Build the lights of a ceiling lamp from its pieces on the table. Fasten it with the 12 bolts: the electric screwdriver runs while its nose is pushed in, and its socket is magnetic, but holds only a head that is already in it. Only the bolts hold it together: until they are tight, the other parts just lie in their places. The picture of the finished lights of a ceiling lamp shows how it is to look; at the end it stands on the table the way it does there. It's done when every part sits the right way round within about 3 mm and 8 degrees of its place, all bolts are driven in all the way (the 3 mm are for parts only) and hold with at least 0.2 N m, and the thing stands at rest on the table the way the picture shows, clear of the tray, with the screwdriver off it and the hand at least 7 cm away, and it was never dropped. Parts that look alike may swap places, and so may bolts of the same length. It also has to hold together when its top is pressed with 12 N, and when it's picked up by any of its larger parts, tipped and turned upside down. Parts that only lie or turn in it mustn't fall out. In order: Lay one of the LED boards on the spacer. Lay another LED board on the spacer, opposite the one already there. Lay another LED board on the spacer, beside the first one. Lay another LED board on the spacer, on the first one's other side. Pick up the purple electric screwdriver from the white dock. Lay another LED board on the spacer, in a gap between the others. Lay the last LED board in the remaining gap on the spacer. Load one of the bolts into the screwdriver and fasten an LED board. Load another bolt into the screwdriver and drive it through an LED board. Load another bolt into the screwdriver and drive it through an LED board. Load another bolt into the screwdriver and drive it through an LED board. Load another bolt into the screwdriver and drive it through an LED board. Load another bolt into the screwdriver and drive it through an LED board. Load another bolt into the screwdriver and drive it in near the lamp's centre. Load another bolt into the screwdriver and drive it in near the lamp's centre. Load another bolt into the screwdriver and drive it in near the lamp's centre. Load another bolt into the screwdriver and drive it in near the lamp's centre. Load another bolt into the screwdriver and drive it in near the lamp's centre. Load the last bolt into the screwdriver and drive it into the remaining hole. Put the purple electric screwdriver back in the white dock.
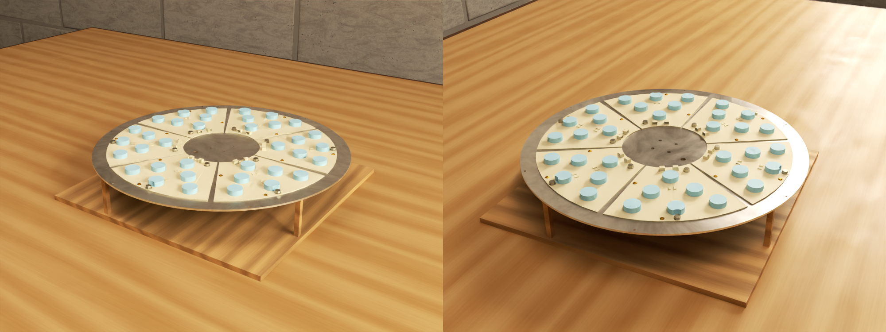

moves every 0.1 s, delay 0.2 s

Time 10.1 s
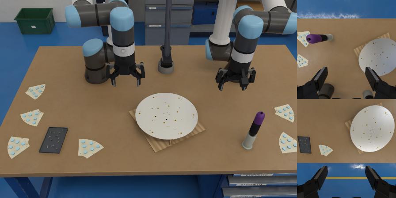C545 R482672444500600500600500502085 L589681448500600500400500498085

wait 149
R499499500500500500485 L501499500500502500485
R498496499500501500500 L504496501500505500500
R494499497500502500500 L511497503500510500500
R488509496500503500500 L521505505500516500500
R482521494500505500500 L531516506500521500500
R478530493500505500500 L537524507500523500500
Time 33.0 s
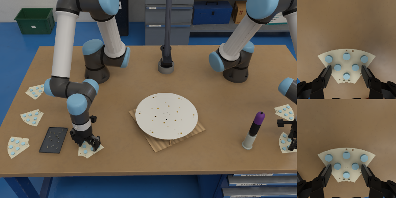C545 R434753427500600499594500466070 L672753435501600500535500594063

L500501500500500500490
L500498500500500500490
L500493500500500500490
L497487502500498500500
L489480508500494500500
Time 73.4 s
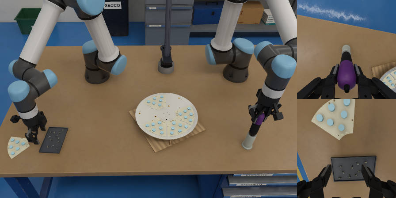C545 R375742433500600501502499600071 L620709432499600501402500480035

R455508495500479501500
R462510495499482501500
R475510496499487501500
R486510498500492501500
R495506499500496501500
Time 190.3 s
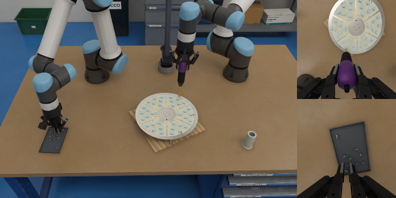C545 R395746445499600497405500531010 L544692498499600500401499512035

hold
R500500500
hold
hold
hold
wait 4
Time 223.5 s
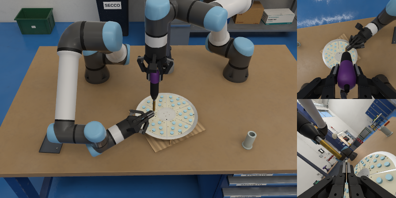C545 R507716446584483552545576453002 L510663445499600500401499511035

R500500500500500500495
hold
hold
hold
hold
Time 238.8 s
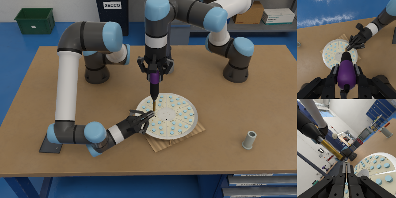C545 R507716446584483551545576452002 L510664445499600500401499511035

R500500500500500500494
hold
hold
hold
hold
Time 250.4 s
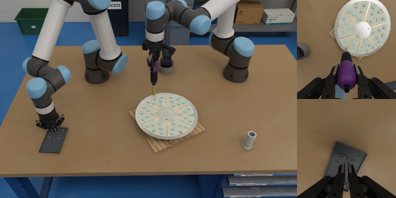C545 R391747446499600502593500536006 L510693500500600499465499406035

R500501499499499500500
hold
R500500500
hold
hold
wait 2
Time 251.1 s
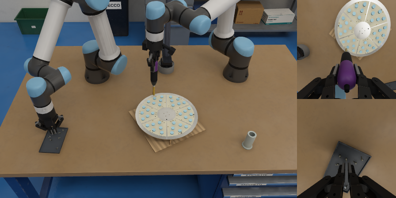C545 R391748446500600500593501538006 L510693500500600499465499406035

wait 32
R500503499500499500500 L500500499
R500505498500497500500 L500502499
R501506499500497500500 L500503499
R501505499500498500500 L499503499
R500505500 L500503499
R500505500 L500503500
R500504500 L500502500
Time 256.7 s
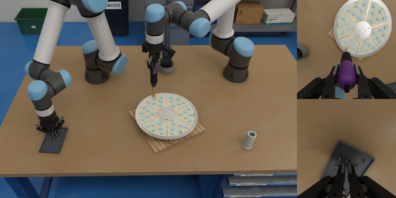C545 R391752445500600500591500541006 L510695499500600499465499406035

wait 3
L500500500
R500501500 L500498500
R499501500500499500500 L500497500
L499496500
R498500501 L499497500
R498500502 L500500500
R498500501 L500502500
L500502500
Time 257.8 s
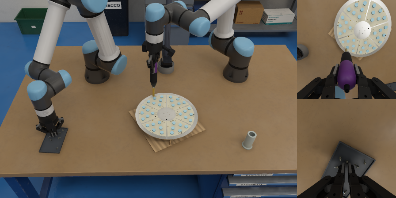C545 R390752445500600500591500542006 L510695499500600499465499406035

R500500500501500500494
hold
L500499500
hold
hold
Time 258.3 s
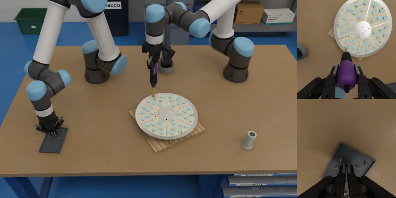C545 R390752445500600501591500542002 L510696499500600499465499406035

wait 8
L500501500
L500504500
L500505500
L500506500
L500504500
hold
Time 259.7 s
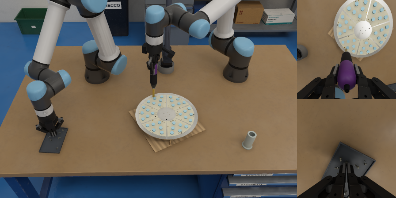C545 R390752445500600501591500542002 L510697499500600499465500406035

L500504500
hold
hold
L500504500
hold
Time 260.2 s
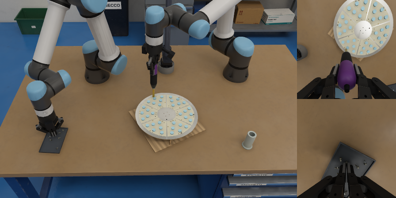C545 R390752445500600501591500542002 L510697499500600499465500406035

L500505500
hold
hold
hold
hold
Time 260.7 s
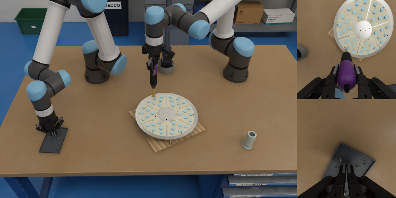C545 R390752445500600501591500542002 L510697499500600500465500406035

L501504500
hold
L500505500
hold
L500504500
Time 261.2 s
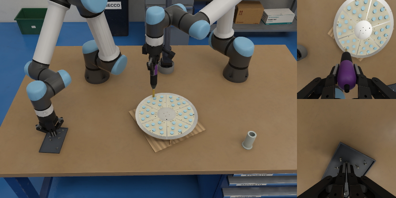C545 R390752445500600501591500542002 L510698499500600499465500406035

hold
hold
hold
L500504500
hold
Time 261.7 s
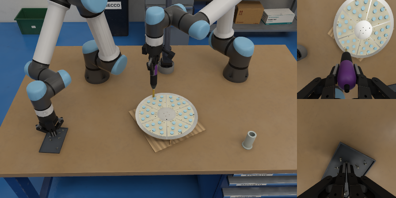C545 R390752445500600501591500542002 L510698499500600499465500406035

L500504500
hold
L500504500
L500504500
hold
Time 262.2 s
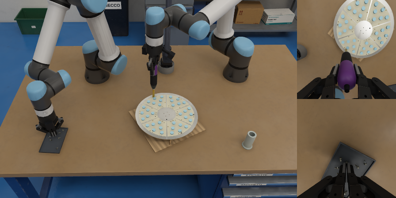C545 R390752445500600501591500542002 L510698499500600499466500406035

hold
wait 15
L500503500
L500501500
L500499500
L500499500500498501500
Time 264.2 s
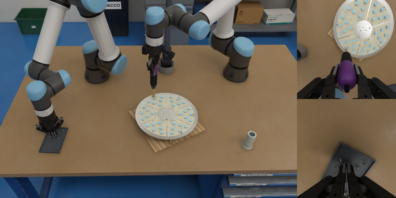C545 R390752445500600501591500542002 L510698499500600499465500406035

L500498500
L500498500500498500500
L500497500
L500496500
L500495500
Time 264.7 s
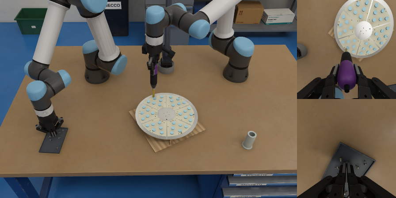C545 R390752445500600501591500542002 L510697499500600499468500405035

L500495500
L500496500
hold
hold
hold
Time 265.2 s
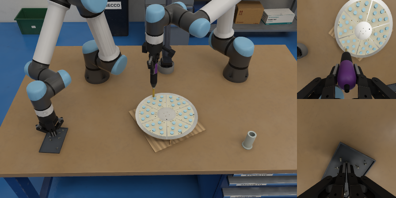C545 R390752445500600501591500542002 L510695499500600500468500405035

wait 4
R500496500 L500495500
R501491500500501500500 L500489498
R510484500502503501500 L500481491
R521480500505506502500 L501474481
R534480499510511503500 L500471471
R543482499513515504500 L499473463500501500500
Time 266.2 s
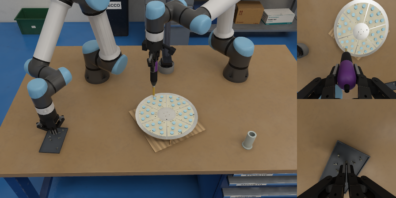C545 R395746445498600504593501537002 L510688495500600499468499405035

R548484500515517504500 L500474459
R550485500517518503500 L500474458499501501500
R550487500518519501500 L500474458
R550487500517519500500 L500474458
R551487500517519498500 L499474458500501500500
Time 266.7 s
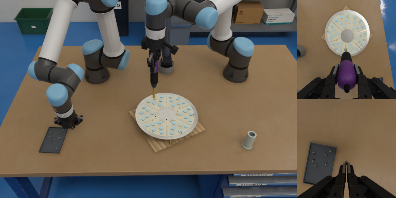C545 R420737445497595531600501507002 L510674473499600499466499406035

R551486499517519497500 L499475458
R551486498518519496500 L500478460
R550487498517519495500 L500482466
R551488498517519494500 L500490472
R552487498516519492500 L500498479499501500500
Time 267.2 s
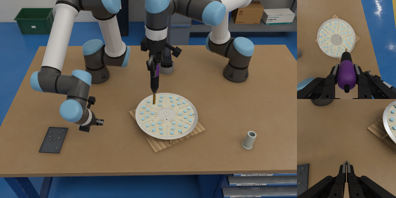C545 R448730444515581556596501472002 L510661451499600499466499406035

R551487498516519491500 L500505489
R551486498515519491500 L500507496
R551486498514519490500 L500505499
R550486497514520489500 L500501500
R551486498513520487500
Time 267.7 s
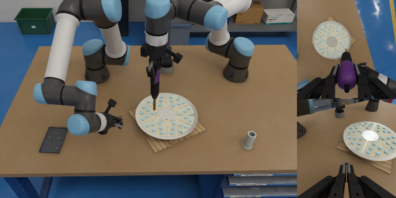C545 R476722444546560565581501442002 L510663445500600498465498406035

R551486499512520487500
R544488500510518488500
R537491502509517488500
R527495503506513490500
R516498503503508494500
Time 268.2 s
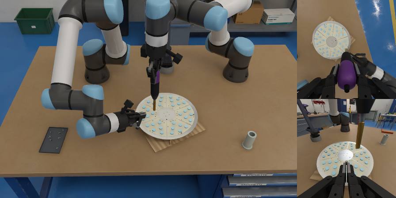C545 R502715444576534555558501419002 L510663445499600498465498406035

R507499502502504497500
hold
R500500499
hold
hold
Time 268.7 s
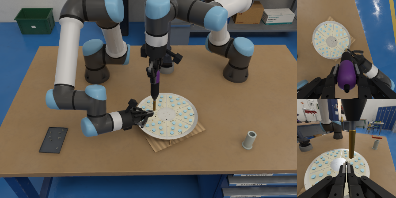C545 R506715445582527550552500415002 L510663445499600498465498406035

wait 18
L498500502
L497502504
L497503505
L498504504
R500499500 L499504503
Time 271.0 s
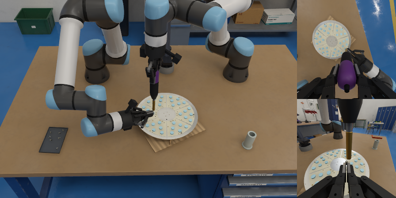C545 R506715445582527550552500415002 L509664447499600498465498406035

L500503501
L500501500
L500501500
hold
L499500499
L498500499
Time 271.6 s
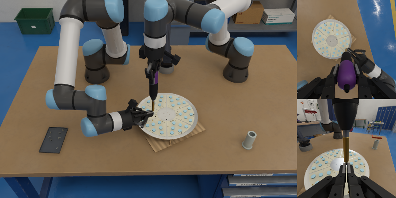C545 R506715445582528550552500415002 L509666447499600498465498406035

L498500499
L499500500500507501500
L500501500500516501500
L500501500500526500500
L500501500500534500500
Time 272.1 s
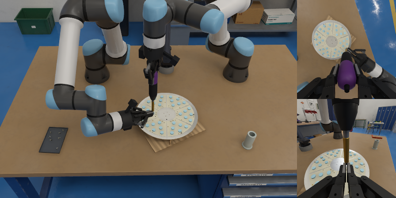C545 R506715445582528550552500415002 L508666447500600498454498411035

L500501501500537500500
L500500501500538500500
R500500500 L499499501500538500500
L500499500500539500500
L500499500500538500500
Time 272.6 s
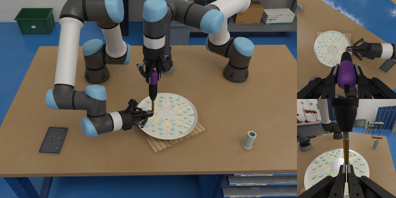C545 R506715445582527550552500415002 L508667447500600499408499462035

L500499500500537500500
L500500501500523500500
L500500500500508500500
hold
hold
